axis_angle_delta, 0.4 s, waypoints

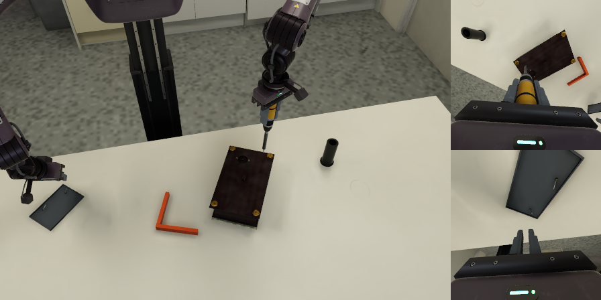R 330 -339 84, -39 22 -89, -27 -96 -11, 11. L 410 313 295, -1 -3 -100, 45 -89 3, 30. Base. Camera 1161 30 1100, -63 13 -77, 21 98 -1

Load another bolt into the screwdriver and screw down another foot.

right position: -0.4 -0.6 -4.7; rotation: -0.68 0.47 -0.56 8.4
left position: -2.4 2.9 -3.2; rotation: 0.98 -0.19 0.00 2.0; gripper: 0.0
base: 0.0 0.0 0.0
